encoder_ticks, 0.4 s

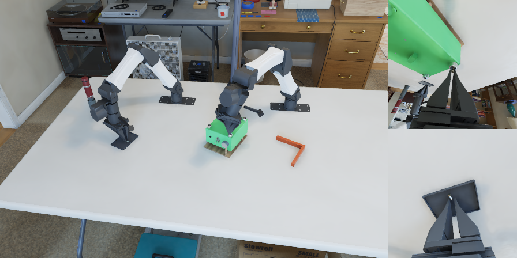R joints -31 31 89 61 90 87, 422 -467 21, 0 0 -100, 88 -47 0, 10. L joints 33 35 57 68 73 -38, 440 23 129, 11 -42 -90, 96 27 -1, 6. Camera 1448 96 979, -75 -17 -64, -18 98 -5
1694,2397,3056,2737,3074,3040,10,2427,2451,2693,2825,2882,1613,6

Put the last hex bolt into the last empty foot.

1694,2401,3064,2720,3073,3024,10,2427,2451,2693,2825,2882,1613,4
